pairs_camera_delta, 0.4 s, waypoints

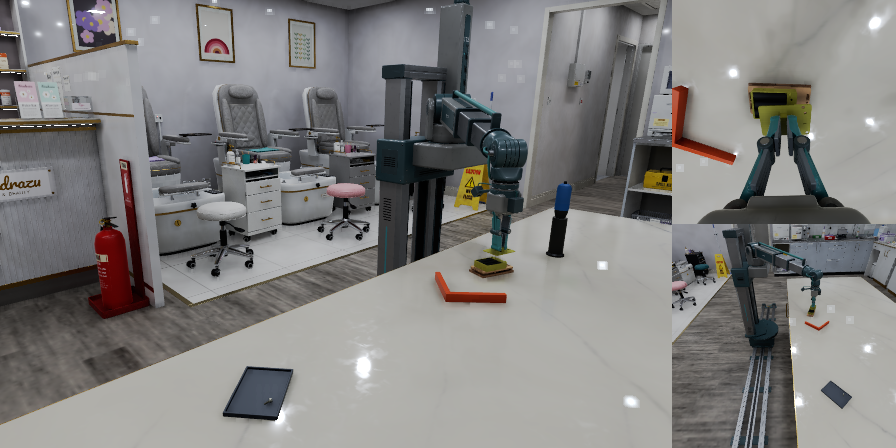R 415 50 1130, 0 97 26, 88 -13 46, 7. Base. Camera 425, 0 -96 -27

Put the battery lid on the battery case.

position x=-19 y=+17 z=+5 rotation rx=+0.1 ry=+4.0 rz=+1.1 grip=-7 | base forward=+0 left=+0 turn_left=+0.0
